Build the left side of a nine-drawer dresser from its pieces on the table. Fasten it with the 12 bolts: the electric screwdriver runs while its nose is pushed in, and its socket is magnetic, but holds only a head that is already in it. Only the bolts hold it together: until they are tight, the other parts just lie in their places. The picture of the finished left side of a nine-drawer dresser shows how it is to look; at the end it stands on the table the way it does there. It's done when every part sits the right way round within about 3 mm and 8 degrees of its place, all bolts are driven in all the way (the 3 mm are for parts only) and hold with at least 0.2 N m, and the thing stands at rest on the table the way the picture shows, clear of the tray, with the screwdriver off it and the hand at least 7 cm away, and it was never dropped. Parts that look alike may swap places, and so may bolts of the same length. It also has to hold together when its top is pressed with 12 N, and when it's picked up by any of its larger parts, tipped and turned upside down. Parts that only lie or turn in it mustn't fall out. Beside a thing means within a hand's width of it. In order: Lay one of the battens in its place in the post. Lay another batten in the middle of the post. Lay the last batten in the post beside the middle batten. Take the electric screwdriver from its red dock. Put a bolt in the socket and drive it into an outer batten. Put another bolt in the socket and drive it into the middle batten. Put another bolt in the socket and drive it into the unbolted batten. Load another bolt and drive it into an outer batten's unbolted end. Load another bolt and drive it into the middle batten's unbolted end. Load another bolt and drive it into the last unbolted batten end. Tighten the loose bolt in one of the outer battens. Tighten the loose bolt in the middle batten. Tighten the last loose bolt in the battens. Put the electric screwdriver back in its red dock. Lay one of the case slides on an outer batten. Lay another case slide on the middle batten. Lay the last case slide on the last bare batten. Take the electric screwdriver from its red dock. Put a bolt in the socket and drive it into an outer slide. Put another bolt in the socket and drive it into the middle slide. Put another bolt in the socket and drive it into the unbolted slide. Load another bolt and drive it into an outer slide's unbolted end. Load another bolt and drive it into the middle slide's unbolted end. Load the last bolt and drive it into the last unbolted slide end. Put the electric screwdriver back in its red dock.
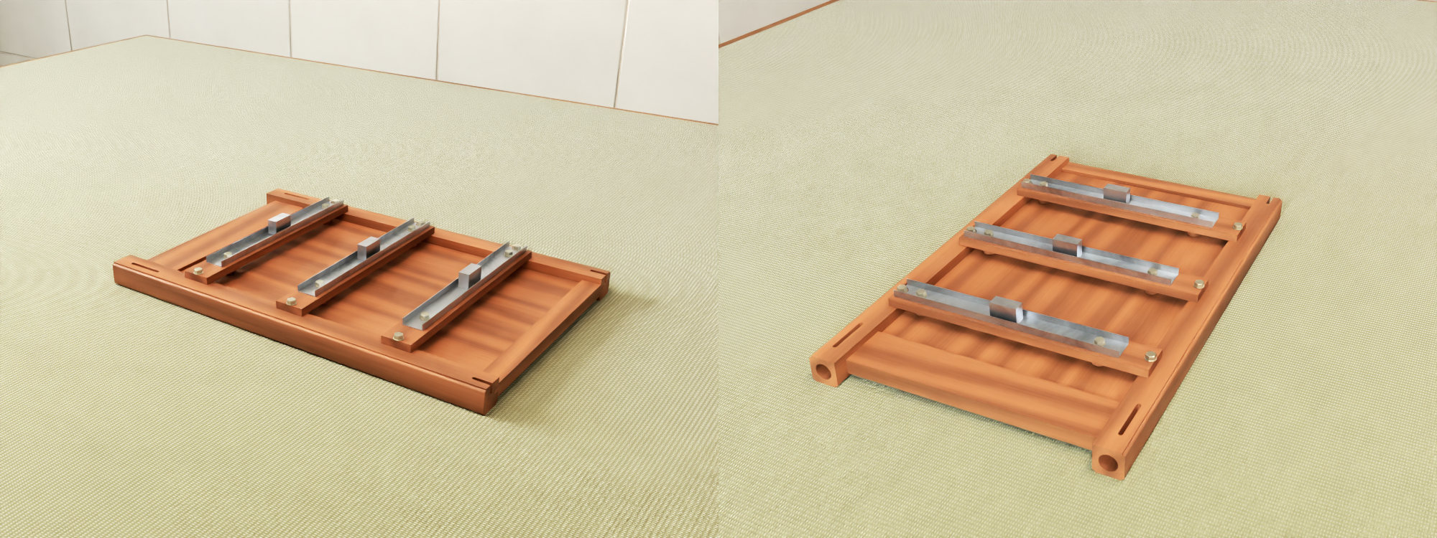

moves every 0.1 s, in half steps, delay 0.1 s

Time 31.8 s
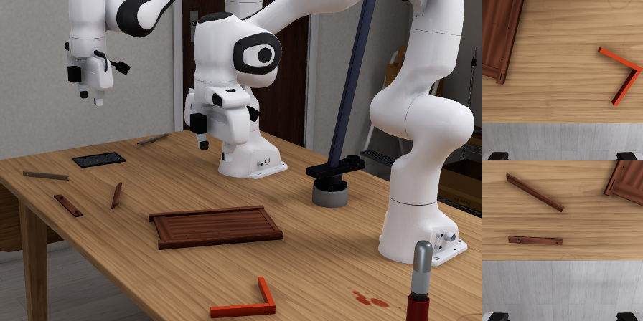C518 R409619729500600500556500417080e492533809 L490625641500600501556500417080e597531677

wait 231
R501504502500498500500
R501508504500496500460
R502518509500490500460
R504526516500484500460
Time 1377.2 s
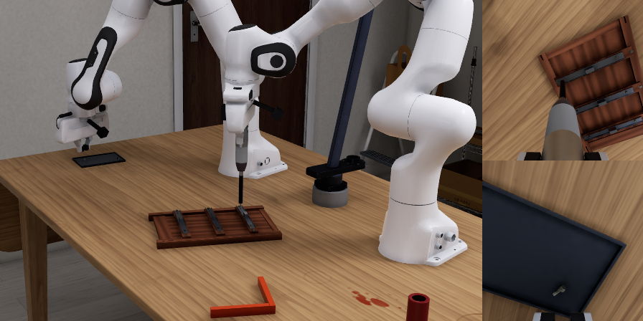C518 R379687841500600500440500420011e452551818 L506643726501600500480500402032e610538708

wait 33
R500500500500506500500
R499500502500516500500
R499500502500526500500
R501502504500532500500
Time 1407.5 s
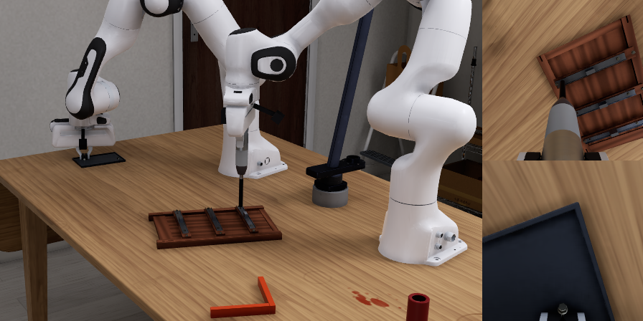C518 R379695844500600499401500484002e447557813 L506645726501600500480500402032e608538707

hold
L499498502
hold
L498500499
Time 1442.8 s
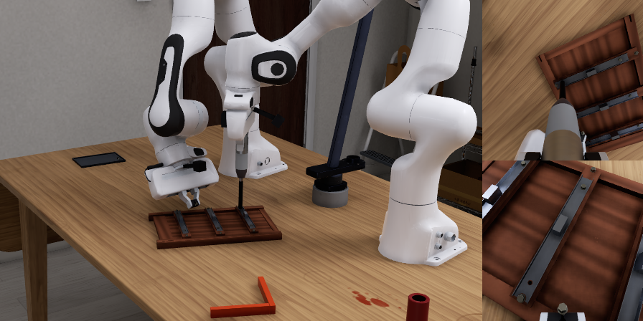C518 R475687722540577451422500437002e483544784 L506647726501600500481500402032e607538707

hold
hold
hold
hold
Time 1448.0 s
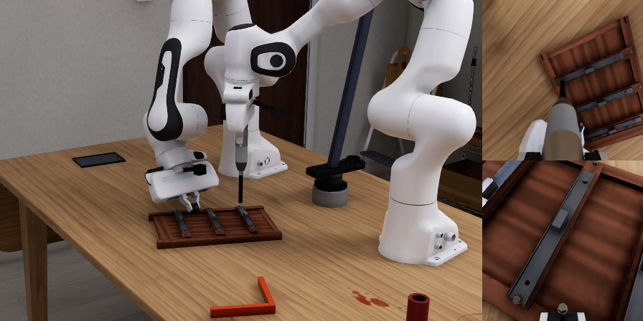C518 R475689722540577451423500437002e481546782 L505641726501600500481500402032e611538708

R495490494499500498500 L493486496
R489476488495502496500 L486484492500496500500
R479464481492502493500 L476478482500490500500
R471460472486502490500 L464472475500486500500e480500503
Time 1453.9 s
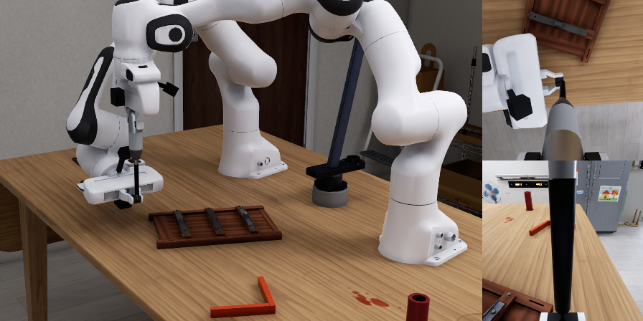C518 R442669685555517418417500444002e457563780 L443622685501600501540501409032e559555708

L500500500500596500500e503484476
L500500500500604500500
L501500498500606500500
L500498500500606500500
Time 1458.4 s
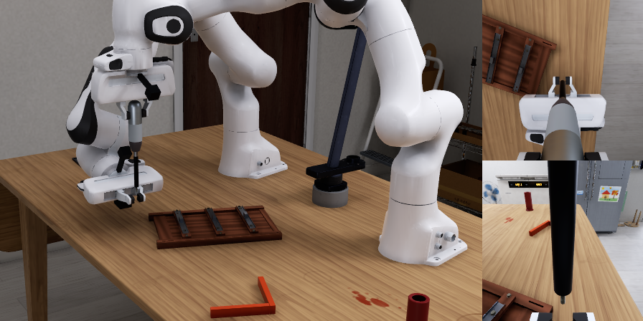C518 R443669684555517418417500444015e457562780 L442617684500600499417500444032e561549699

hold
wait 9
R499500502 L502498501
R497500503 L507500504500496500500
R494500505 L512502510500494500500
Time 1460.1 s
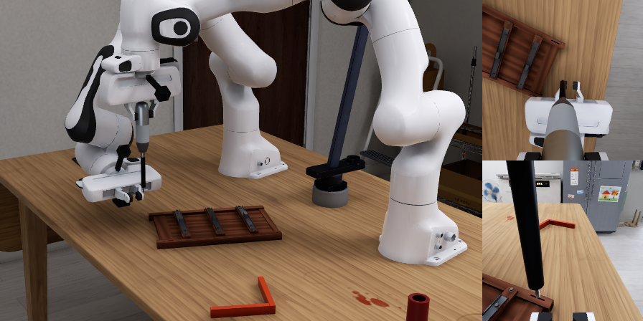C518 R440668689555518419418497443015e457560783 L448619689500600499423500436032e567545700

R481500571495490532500 L556514550500470500500
R480502580492486541496 L556512550501468498500
R481506586492482548500 L559512553501470498500
R480506588493478550500 L562510552500470500500e544474471
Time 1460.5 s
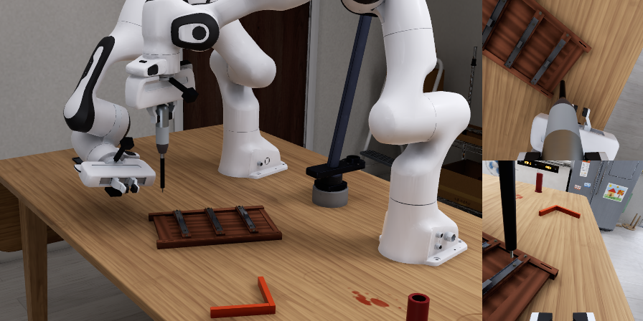C518 R436669705555529422426473438014e460554789 L460623700501600500440500420032e577540698

R481506590493476550500 L561510554500470500500
R481506590493476550500 L559510553501470498500
R481506590493474550500 L559516555501470498500
R479502590493470550500 L555522552501470498500
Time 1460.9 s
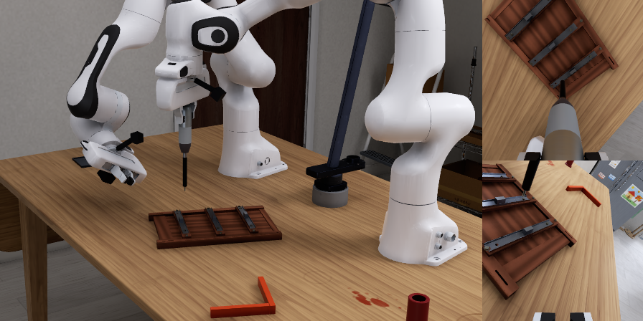C518 R432670724554545429453446430011e464548795 L473626711501600500461500408032e585535691

R481502590494468548500 L549532546501476498500
R484500589494466546500 L540538535500480500500
R486500590495464544500 L528536525500486500500e501498496
R484500589496464543500 L518530516502492501500
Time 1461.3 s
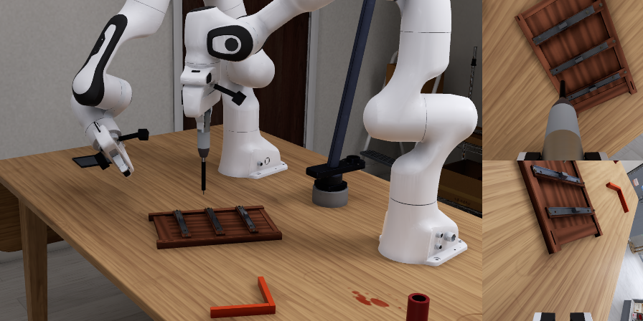C518 R428670743551560438493432427011e469542802 L483633720501600499478500402032e587534688

R483502591496462543500 L508522507502496501500
R483502593496460541500 L503514503
R482502595499458539500 L499506502
R482502595499456537500
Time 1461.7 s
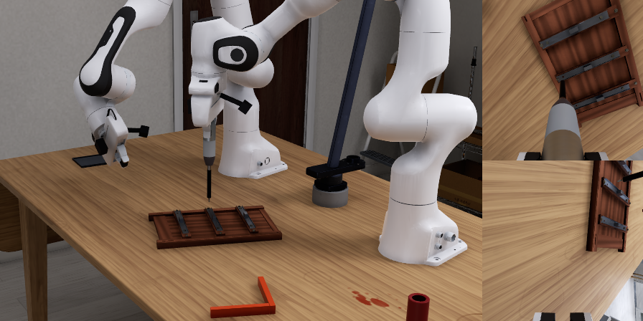C518 R424670763546573449534433434011e473539808 L485638722501600500481500402032e587535690

R481502592500456535500
R481500590500454534500
R479500590500452534500
R479502590501452532500
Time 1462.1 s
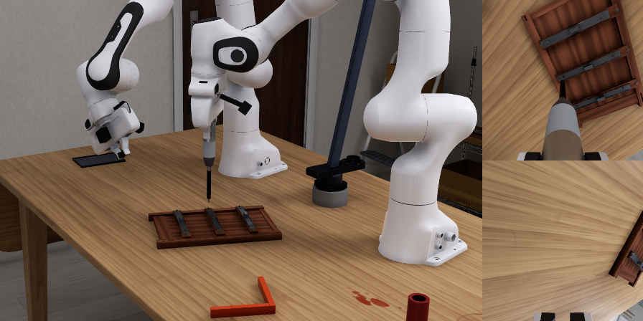C518 R420671783539584462570446453011e477536814 L485638722501600500480500402032e587535691

R479508592503452530500
R479510592504450528500
R479512592505448525500
R479514592508448523500
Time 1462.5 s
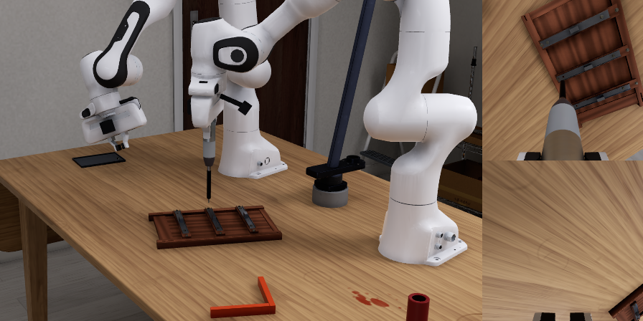C518 R416672802531592476592464484011e478536818 L485638722501600500480500402032e587535690

R477518591508448521500
R476520589508448521500
R477524591509448519500
R481528592510448516500
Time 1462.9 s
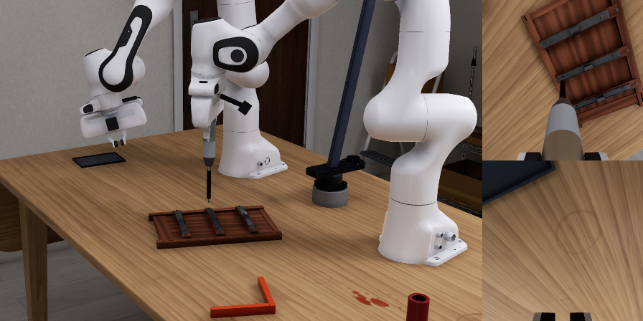C518 R411676821523597491596480520011e475537820 L485638722501600500480500402032e587535690

R482532587511450514500
R484534575511454512500
R489534559510464509500
R491530545508474509500
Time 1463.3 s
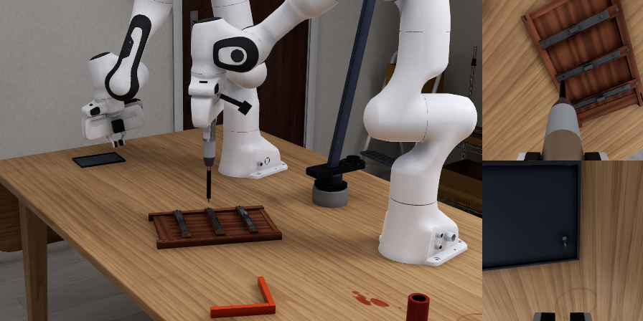C518 R408682838515599504584485552011e468540821 L485638722501600500480500402032e587535690

R494522527505484506500
R498516514503492503500
hold
hold
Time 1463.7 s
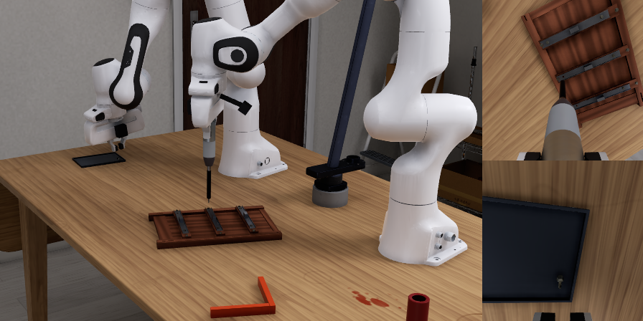C518 R407687844511599508579486560011e464542822 L485638722501600500480500402032e587535690

R498500499
hold
hold
hold
hold
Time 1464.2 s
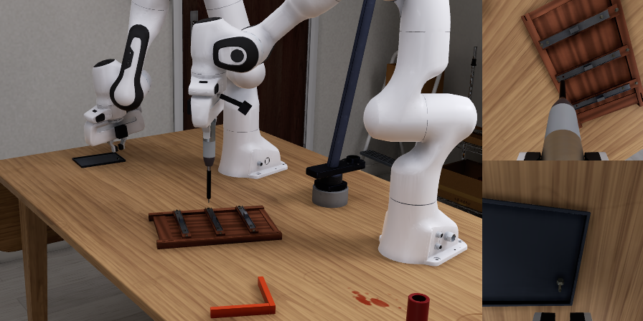C518 R407687844511599508579486560011e464542821 L485638722501600500480500402032e587535690

hold
hold
hold
hold
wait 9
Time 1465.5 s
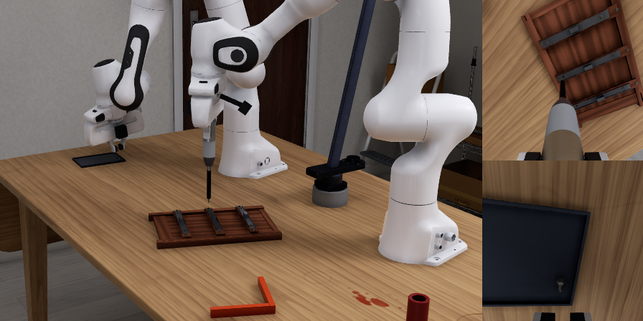C518 R407687844511599508579486560011e464542821 L485638722501600500480500402032e587535690

hold
hold
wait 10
R500500500500500500489
R501500502499496502500 L500500500
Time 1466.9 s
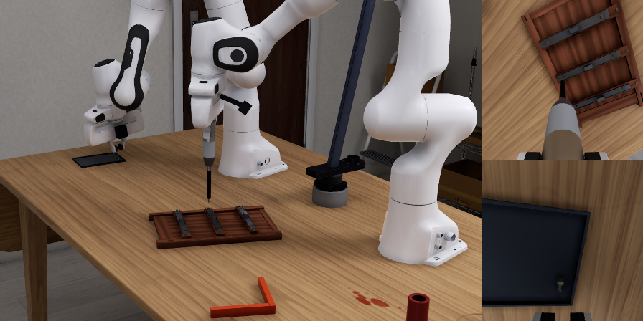C518 R407687844511599508579486560011e464542821 L485638722501600500480500402032e587535690

R501502504497492503500 L502504499
R500502508494482505500 L502508499
R499504510491474508500 L502510499
R498504512491472510500 L502512501
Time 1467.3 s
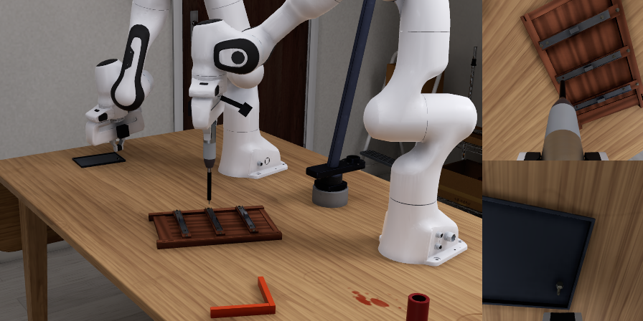C518 R407687845506600506571492570000e464542824 L485640722501600500480500402032e586535692

R499506510491472510500 L500512500
R500510508491476508500 L500510500
R500516506494486505500e485510514 L501506498
R501520504498494501500 L501504498
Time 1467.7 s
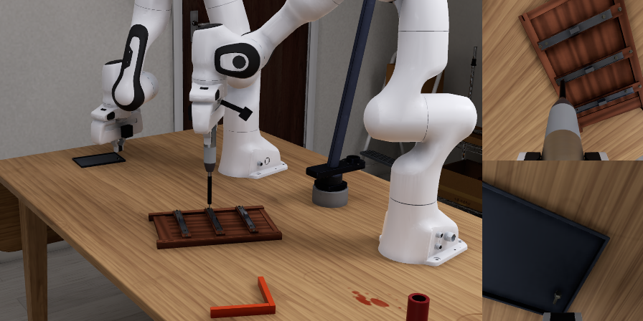C518 R407689847500600500558500581000e462543829 L485642721501600500480500402032e586536694

R499518502
R499514502500500500500
R499510498 L502498501
R500506500
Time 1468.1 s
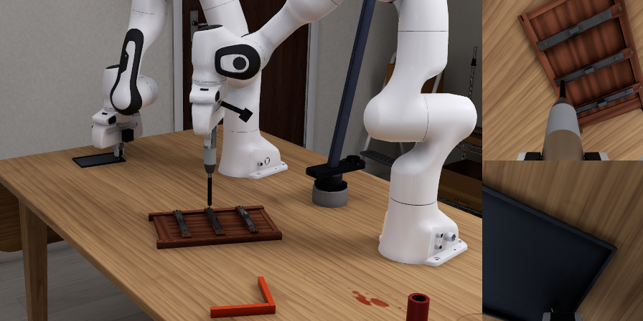C518 R407693847500600500557500582000e459545830 L485643721501600500481500402032e586536694

R502504501
hold
R501502498
R498502499
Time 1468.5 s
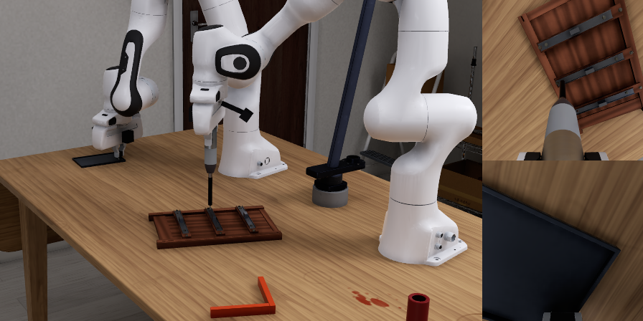C518 R407693847500600500558500582000e459546830 L486643721501600500480500402032e586536694

hold
R496502499
R494502498
R492502498
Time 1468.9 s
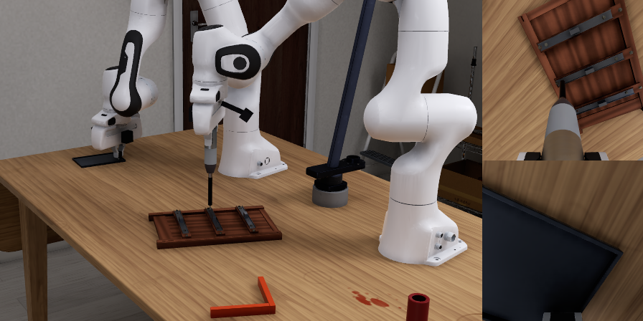C518 R406693847500600500558500582000e459546830 L486643721501600500480500402032e586536694

R490502497
R491502495
R491504495
R490502497
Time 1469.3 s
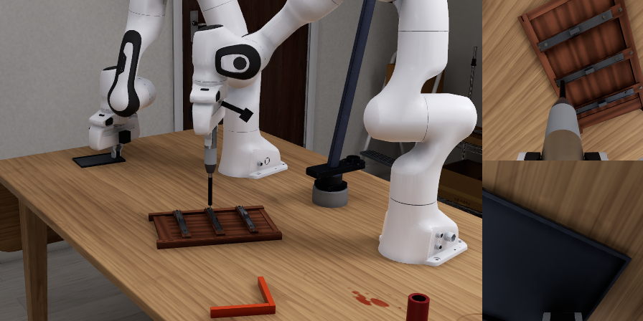C518 R404693846500600500558500582000e458546830 L486643721501600500480500402032e586536694

R490502497
R490502497
R490502497
R492502498
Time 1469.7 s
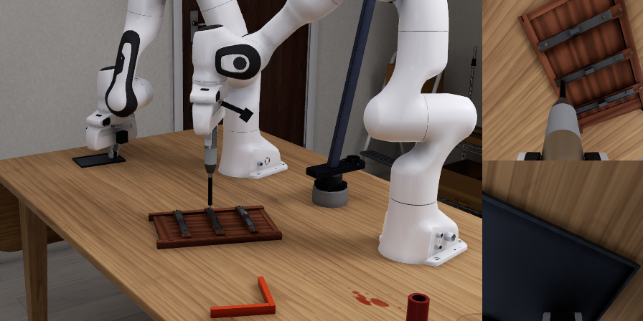C518 R402693846500600500558500582000e457547829 L486643721501600500480500402032e586536694

R490502497
R490502497
R490504497
R495502496
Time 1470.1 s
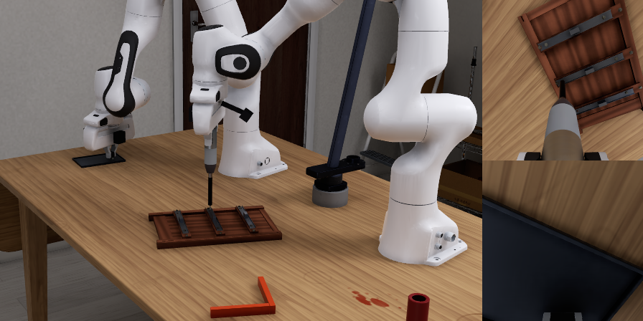C518 R400693845500600500558500582000e456547829 L486643721501600500480500402032e586536694

R497502497
R498498499
R498494499
R498490499
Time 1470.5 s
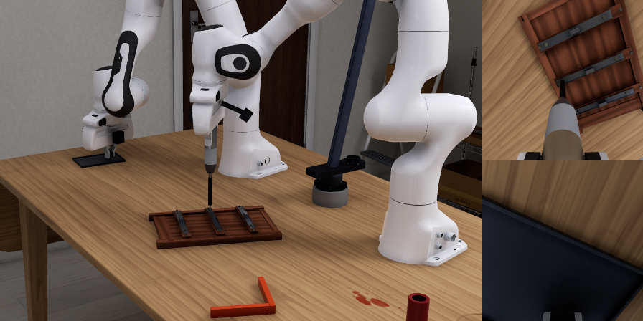C518 R399693845500600500558500582000e457547829 L486643721501600500480500402032e586536694

R501490498
R501492498
R501492498
R502488501
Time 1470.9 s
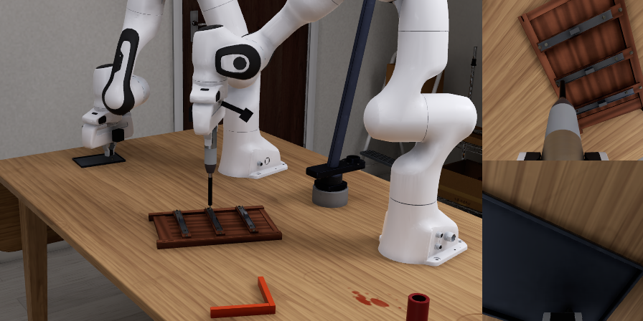C518 R400691844500600500558500582000e458546828 L486643721501600500480500402032e586536694

R504482499500500500514
R509482498500500500511
R513486498
R513492500
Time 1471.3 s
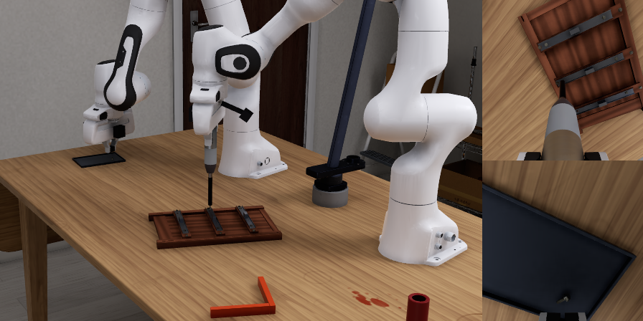C518 R401687844500600500558500582011e462543828 L486643721501600500480500402032e586536694

R511496499
hold
hold
R500500500
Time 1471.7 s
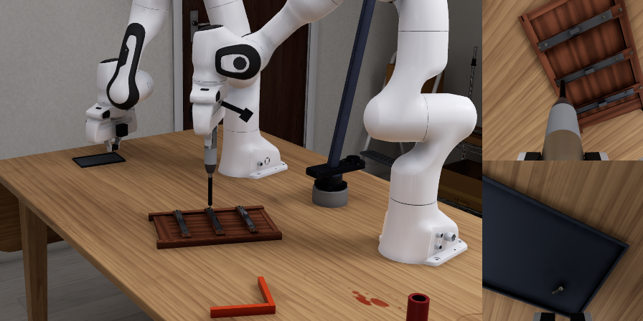C518 R403687844500600500558500582011e463543828 L486643721501600500480500402032e586536694

hold
hold
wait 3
L498498501
hold
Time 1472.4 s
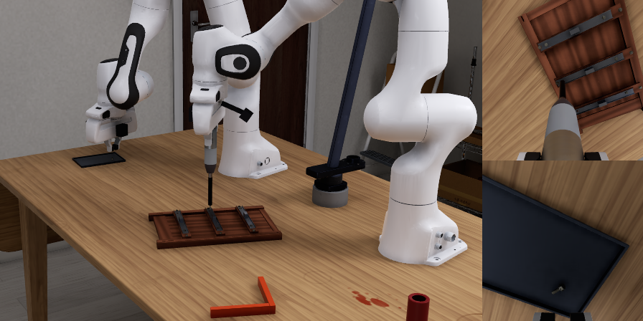C518 R403687844500600500558500582011e463543828 L485643721501600500480500402032e586536694

hold
hold
hold
hold
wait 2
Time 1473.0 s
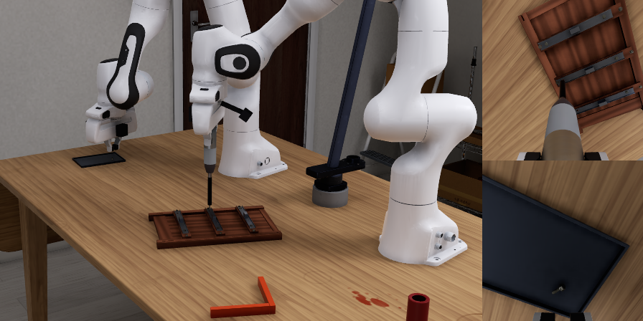C518 R403687844500600500558500582011e463543828 L485643722501600500480500402032e586536694

hold
hold
L499498498
hold
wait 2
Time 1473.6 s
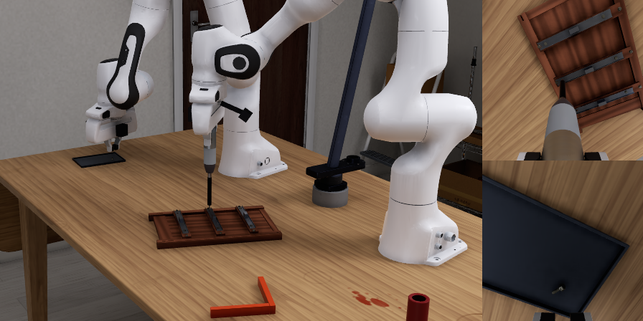C518 R403687844500600500558500582011e463543828 L485643721501600500480500402032e586536694

hold
hold
hold
hold
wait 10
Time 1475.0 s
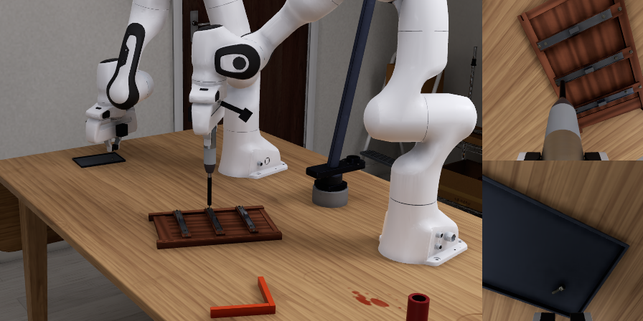C518 R403687844500600500558500582011e463543828 L485643721501600500480500402032e586536694

hold
hold
hold
hold
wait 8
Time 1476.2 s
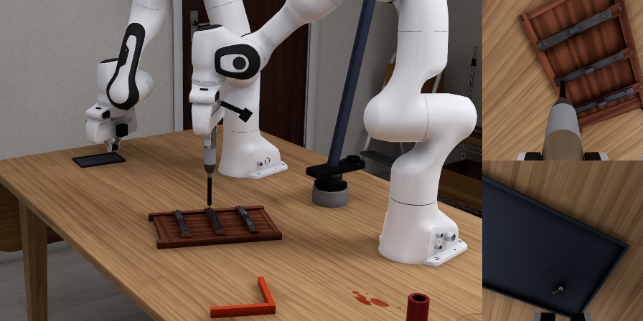C518 R403687844500600500558500582011e463543828 L485643721501600500480500402032e586536694

hold
hold
hold
hold
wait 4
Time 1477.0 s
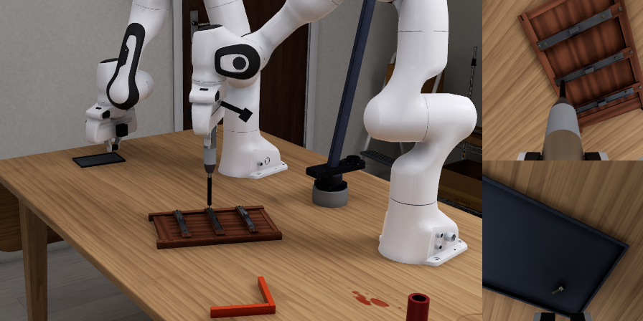C518 R403687844500600500558500582011e463543828 L485643721501600500480500402032e586536694

hold
hold
hold
hold
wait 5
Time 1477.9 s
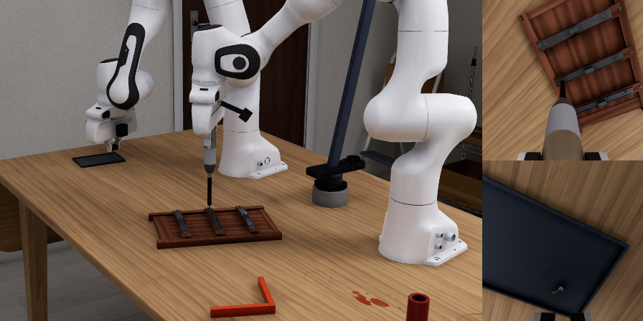C518 R403687844500600500558500582011e463543828 L485643721501600500480500402032e586536694

hold
hold
hold
hold
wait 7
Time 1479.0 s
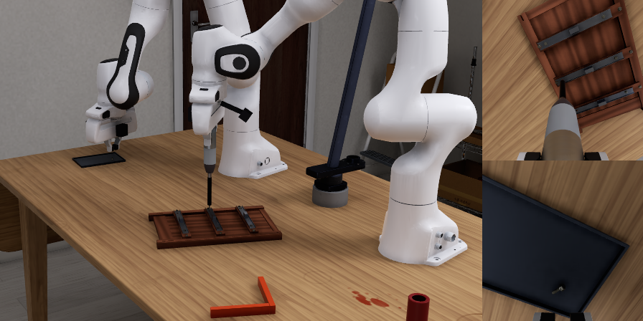C518 R403687844500600500558500582011e463543828 L485643721501600500480500402032e586536694

hold
hold
hold
hold
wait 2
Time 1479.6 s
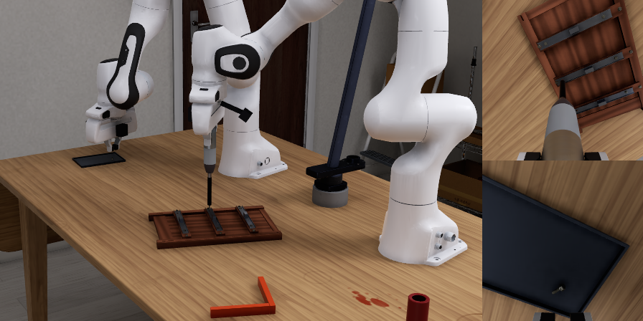C518 R403687844500600500558500582011e463543828 L485643721501600500480500402032e586536694

hold
hold
hold
hold
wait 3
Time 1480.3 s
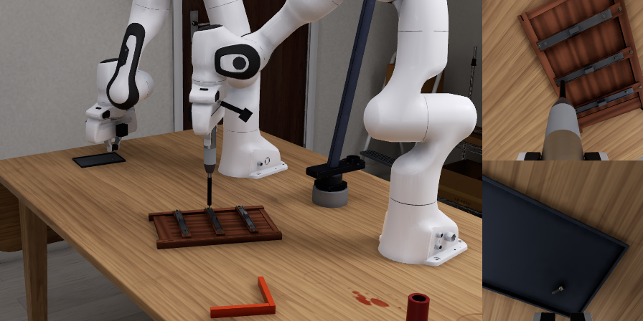C518 R403687844500600500558500582011e463543828 L485643721501600500480500402032e586536694

hold
hold
hold
hold
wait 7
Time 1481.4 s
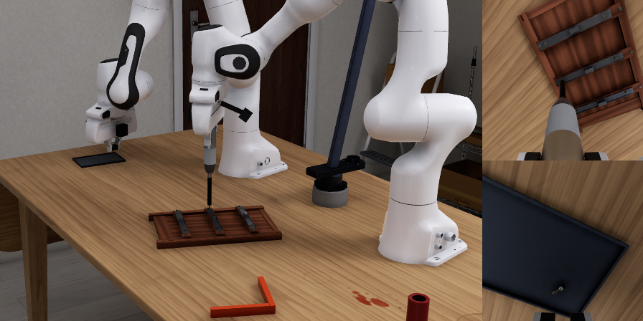C518 R403687844500600500558500582011e463543828 L485643721501600500480500402032e586536694

hold
hold
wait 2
R500496500
R500494500
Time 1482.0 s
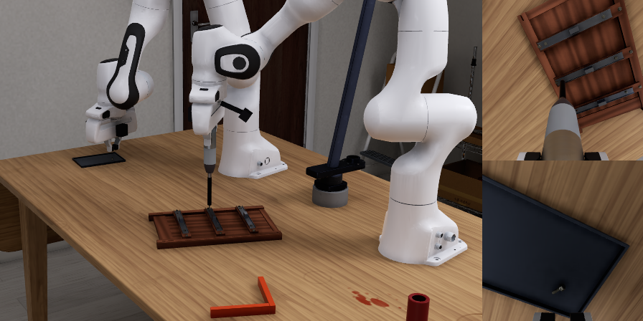C518 R403687844500600500558500582011e463543828 L485643721501600500480500402032e586536694

R500486500500502500500
R500482500500506500500
R498478499500512500500
R501484498500516500500
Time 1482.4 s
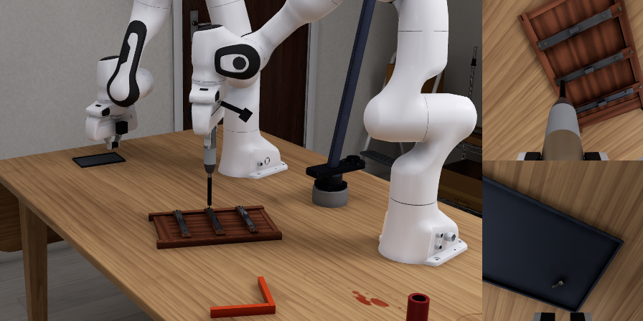C518 R403684844500600500560500580011e467541827 L485643721501600500480500402032e586536694

R499488498500524500500
R499496496500530500500
R499500498500534500500
R499504498500536500500
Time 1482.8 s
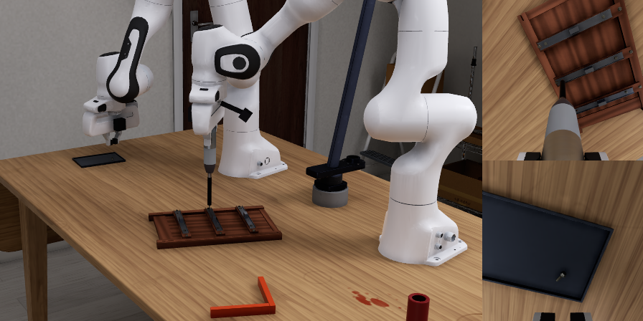C518 R402682843500600500575500567011e468540826 L485643721501600500480500402032e586536694

R497506495500536500500
R499506496500534500500
R499506496500534500500
R499506496500534500500
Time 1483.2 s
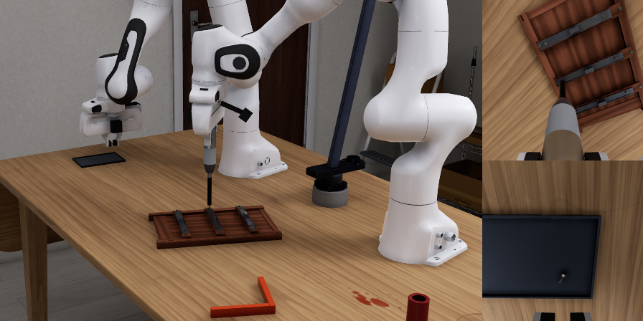C518 R402683843500600500590500544011e466541824 L485643721501600500480500402032e586536694

R499508496500534500500
R499510496500530500500
R501514498500524500500
R501514498500518500500
